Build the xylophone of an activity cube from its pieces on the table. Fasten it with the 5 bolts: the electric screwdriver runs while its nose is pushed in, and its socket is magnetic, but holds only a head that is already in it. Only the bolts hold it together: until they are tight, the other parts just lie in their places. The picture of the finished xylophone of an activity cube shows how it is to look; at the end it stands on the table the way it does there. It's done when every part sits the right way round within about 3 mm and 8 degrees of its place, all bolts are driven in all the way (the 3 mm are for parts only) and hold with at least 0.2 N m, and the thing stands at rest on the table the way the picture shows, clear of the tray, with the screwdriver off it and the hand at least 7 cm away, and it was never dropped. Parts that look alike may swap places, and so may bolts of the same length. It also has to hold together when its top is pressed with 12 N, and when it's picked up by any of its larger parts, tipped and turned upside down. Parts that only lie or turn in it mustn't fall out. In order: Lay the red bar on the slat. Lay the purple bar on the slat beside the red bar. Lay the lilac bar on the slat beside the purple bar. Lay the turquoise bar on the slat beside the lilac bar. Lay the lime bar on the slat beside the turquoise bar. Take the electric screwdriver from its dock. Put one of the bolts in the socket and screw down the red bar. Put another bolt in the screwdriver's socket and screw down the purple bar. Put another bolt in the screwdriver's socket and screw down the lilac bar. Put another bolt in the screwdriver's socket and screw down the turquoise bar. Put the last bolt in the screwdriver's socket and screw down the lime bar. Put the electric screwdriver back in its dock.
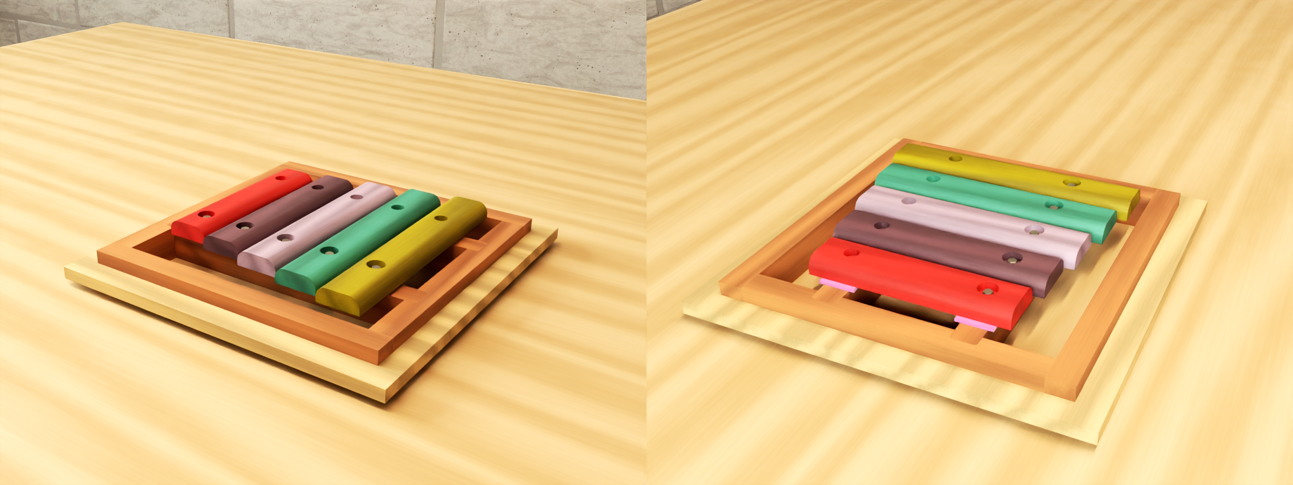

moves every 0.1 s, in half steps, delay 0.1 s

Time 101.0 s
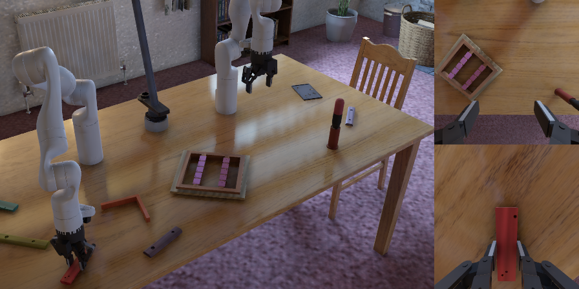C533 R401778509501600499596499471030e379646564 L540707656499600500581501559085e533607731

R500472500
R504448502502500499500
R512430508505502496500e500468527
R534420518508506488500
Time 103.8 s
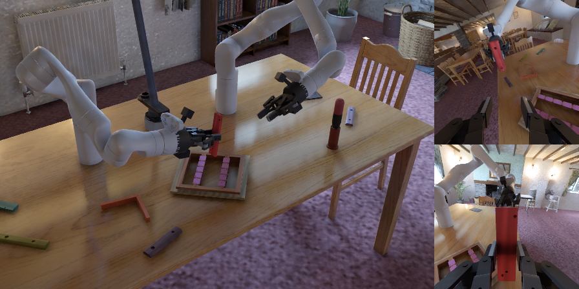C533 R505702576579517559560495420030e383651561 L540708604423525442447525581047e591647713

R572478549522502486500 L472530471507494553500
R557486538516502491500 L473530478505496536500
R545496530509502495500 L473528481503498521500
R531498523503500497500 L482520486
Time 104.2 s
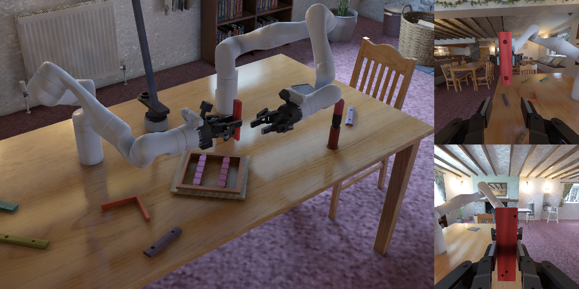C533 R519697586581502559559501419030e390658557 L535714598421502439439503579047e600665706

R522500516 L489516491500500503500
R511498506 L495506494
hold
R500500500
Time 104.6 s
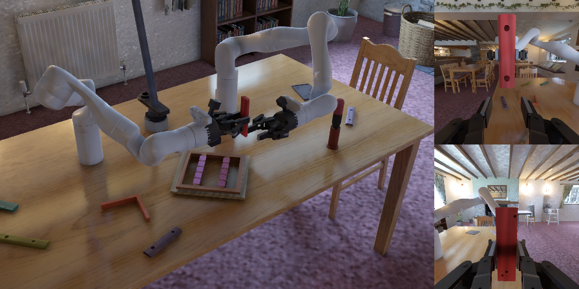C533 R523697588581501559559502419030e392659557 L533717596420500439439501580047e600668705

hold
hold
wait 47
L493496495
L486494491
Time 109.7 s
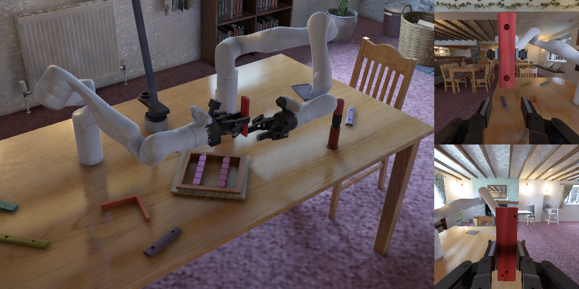C533 R523697588581501559559502419030e392659557 L533717596421500439439502579047e600667705

L477494486500502500500
L477496483
L480496483
L484500488
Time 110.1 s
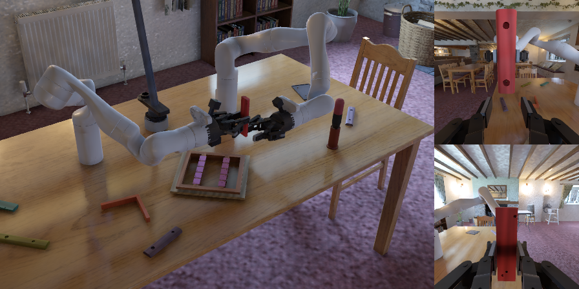C533 R523697588581501559559502419030e392659557 L528715593420500440440502580047e598667701

L488502492
L489500494
L492498497
L495500497
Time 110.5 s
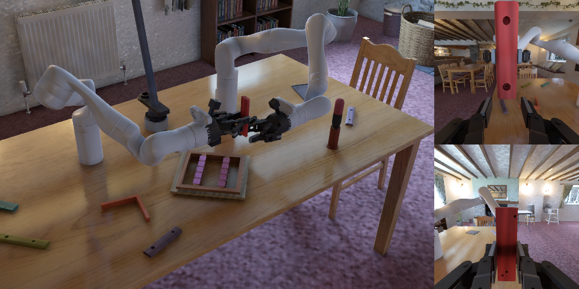C533 R523697588581501559559502419030e392659557 L526716591420500440440501580047e598668700

hold
L499500498500502500500
L500500500500502500460
L500500500500500500460
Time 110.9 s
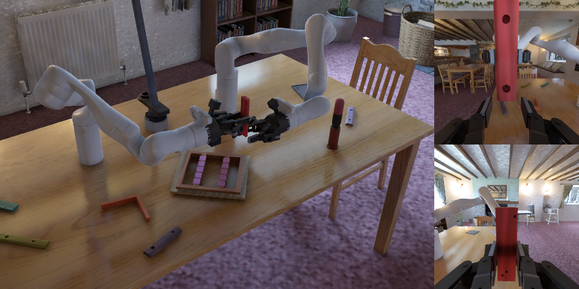C533 R523697588581501559559502419030e392659557 L525715591420500440440501580047e598668699

L500500500500500500460
L501500502500500500462
hold
L500500500
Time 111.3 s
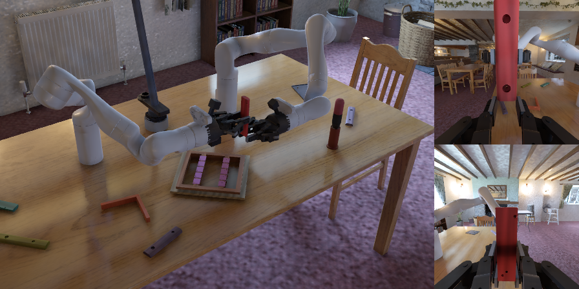C533 R523697588581501559559502419030e392659557 L525716591420500440440501580031e598668699

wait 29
R500500500500500500522
hold
hold
hold
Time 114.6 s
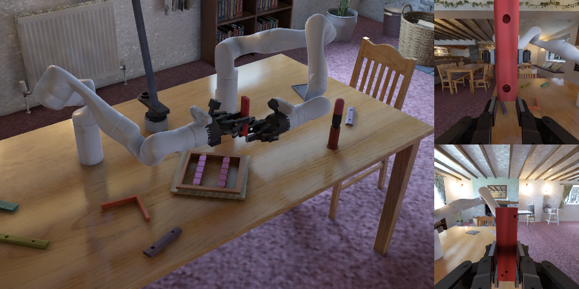C533 R523697588581501559559502419040e392659557 L525716591420500440440501580031e598668699

hold
hold
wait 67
R496500498
R486502491
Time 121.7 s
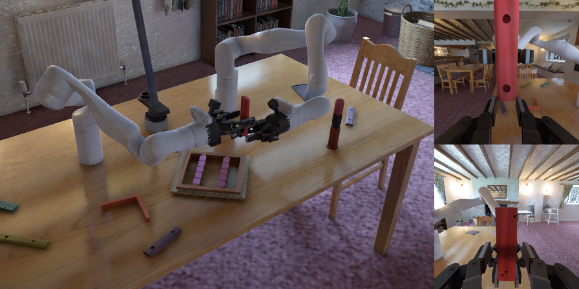C533 R523697588581501559559502419052e392659557 L525716591420500440440501580031e598668699

R472504480500502503503
R454508466498502510503
R443512462496500520503 L503498503
R442522461494500535495 L514498509e500492506
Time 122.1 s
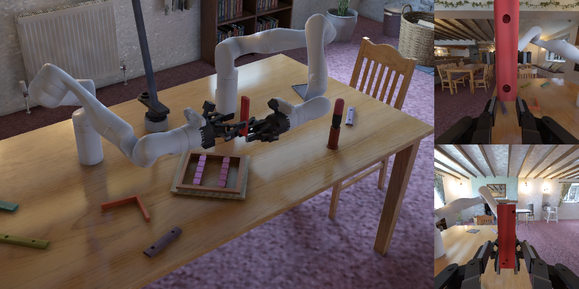C533 R517698584581504558558503419056e387657558 L525716591420500440440502580031e598668699

R443532462491502545494 L515506508500500494500
R443538462490506552500 L503526492504500480500
R442546461489508555500 L481542472508502464500
R441548466488510559500 L466546458509504450500
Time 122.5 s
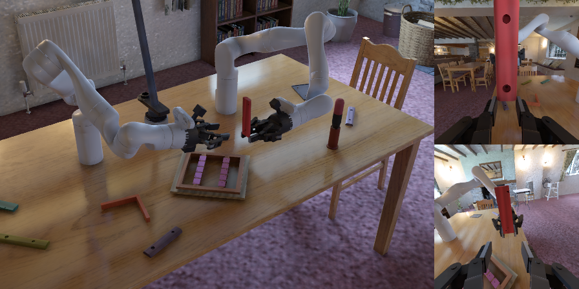C533 R505704576577531555553515417049e385642568 L527718591420505440441504580031e596665699

R440554468486512560500 L460546455511506440500
R438554469483516560500 L456548459511508437500
R436560466482518561503 L458550470513510436500
R436558463481520560500 L465556494514512437500
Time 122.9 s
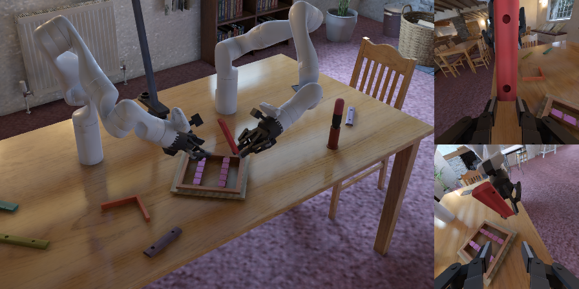C533 R490718568559569542533527410049e394627584 L518730582428545447452522585031e571647686

R434560462478522557500 L473556518515514439500
R436558463477524555495 L487554543517518440500
R438556466475524554500 L499550559518520442500
R441554466474524549500 L507548566522522443500
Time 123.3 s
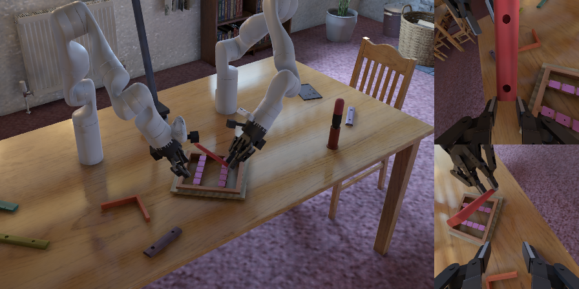C533 R478729560536590526511523403052e401623592 L513740585446574460471528591031e553637682

R443550468473522545500 L506552564525522443500
R445548468473520539500 L503558558526524445500
R454542472478516533500 L503562548527526449500e385516460
R462536478486510520500 L505564536527524455500
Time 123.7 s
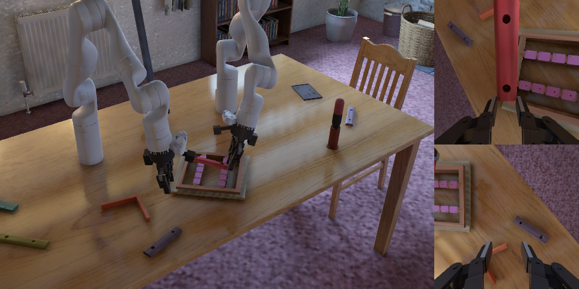C533 R466740553508600505489506401048e412622599 L514751598475595480497520598031e531632678

R473528484 L503558524524518463500
R481522490 L502550514514510477500
R489512494498500501500 L501542510509504489500
R495506497 L502532506
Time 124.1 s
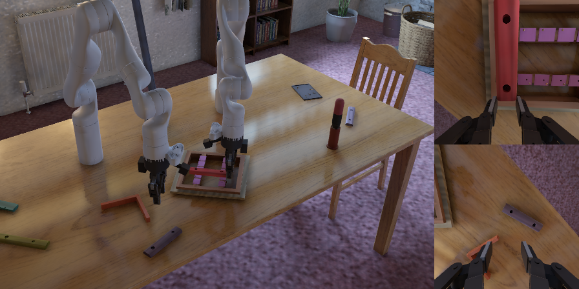C533 R459747549500600499485499401048e415623599 L514763603499600497513503599031e513640669

L498520504
hold
hold
L501502502
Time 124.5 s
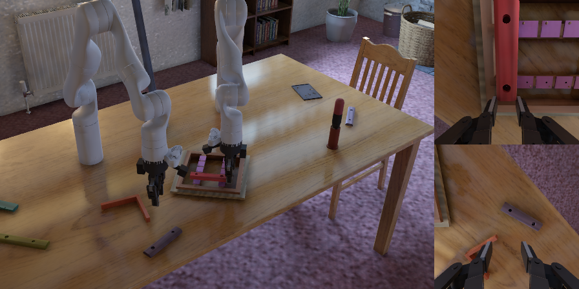C533 R459747549499600499484499401048e416623599 L514767603500600498513502599031e513641668

hold
hold
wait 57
L500506500
L503512500500502500500
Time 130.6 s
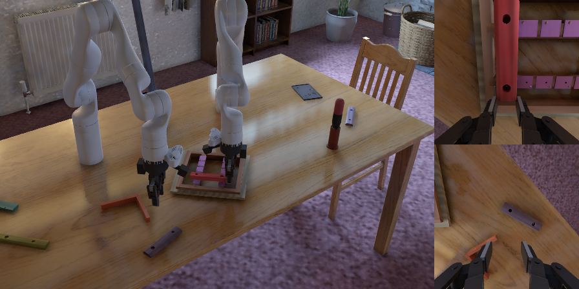C533 R459747549499600499484499401048e416623599 L514767603500600498513502599031e513641668

L503514500
L502512499500500500500
L499510498
L500508500
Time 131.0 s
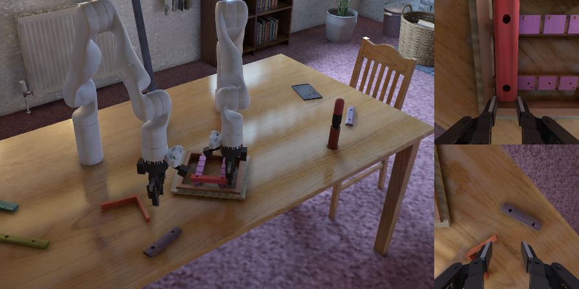C533 R459747549499600499484499401048e416623599 L515770603500600499514501599031e514643666

L500506500
hold
L500504503
hold
hold
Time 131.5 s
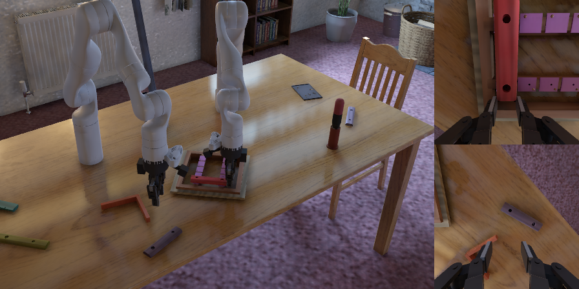C533 R459747549499600499484499401048e416623599 L515770603500600498514502599031e514643666

hold
hold
hold
hold
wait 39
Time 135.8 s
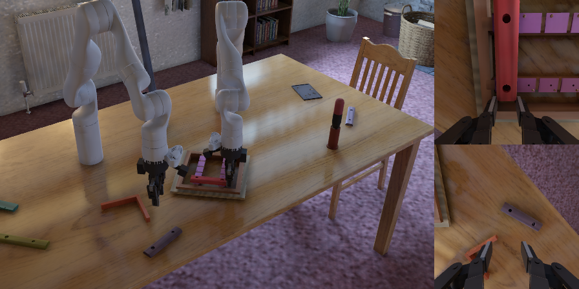C533 R459747549499600499484499401048e416623599 L515771604500600499514501599031e514643666

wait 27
L500500500500500500514
L500500500500500500511
hold
hold
L498496501
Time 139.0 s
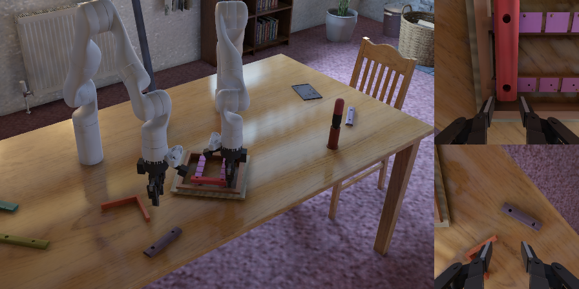C533 R459747549499600499484499401048e416623599 L515771604500600499514501599042e514643666

L498490501
L499478498
L499466498
L499462498
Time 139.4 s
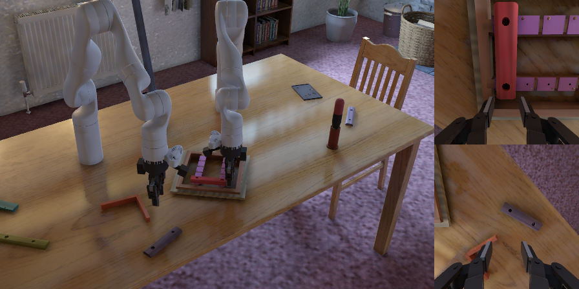C533 R459747549499600499484499401048e416623599 L514768604500600499514501599042e514641668

L501468502
L501478502
L502484499
L499492498
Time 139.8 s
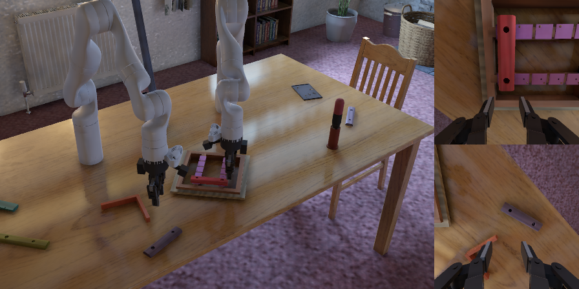C533 R459747549499600499484499401048e416623599 L515762604500600498514502599042e514639670

hold
hold
hold
hold
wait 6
